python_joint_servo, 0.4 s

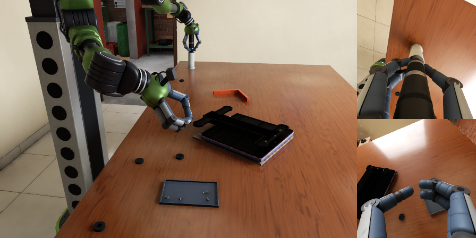R joints 55 -10 96 66 -94 30, 441 -410 191, 75 -2 -66, -17 -97 -15, 10, tips 0 -14 130, 12 13 131, -12 13 131. L joints 77 27 53 39 -65 106, 265 753 124, 0 -3 -100, 97 26 -1, 19, tips 0 19 145, 12 -20 146, -12 -15 145. Torso joints 783. Base. Camera 546 -1067 511, -18 89 -42, 98 19 -2
right.servo_j([0.953, -0.171, 1.671, 1.145, -1.644, 0.528])
right.gripper.move(0.010)
right.move_thumb(0.000, -0.014, 0.130)
right.move_index(0.012, 0.013, 0.131)
right.move_middle(-0.012, 0.013, 0.131)
left.servo_j([1.352, 0.468, 0.919, 0.685, -1.141, 1.845])
left.gripper.move(0.019)
left.move_thumb(0.000, 0.019, 0.145)
left.move_index(0.012, -0.020, 0.146)
left.move_middle(-0.012, -0.015, 0.145)
torso.move(0.783)
base.move(0.000, 0.000, 0.000)

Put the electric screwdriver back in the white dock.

right.servo_j([0.954, -0.170, 1.670, 1.145, -1.645, 0.527])
right.gripper.move(0.009)
right.move_thumb(0.000, -0.013, 0.130)
right.move_middle(-0.012, 0.012, 0.131)
left.servo_j([1.351, 0.461, 0.943, 0.680, -1.151, 1.857])
left.gripper.move(0.004)
left.move_thumb(0.000, -0.013, 0.128)
left.move_index(0.012, 0.008, 0.133)
left.move_middle(-0.012, 0.006, 0.134)
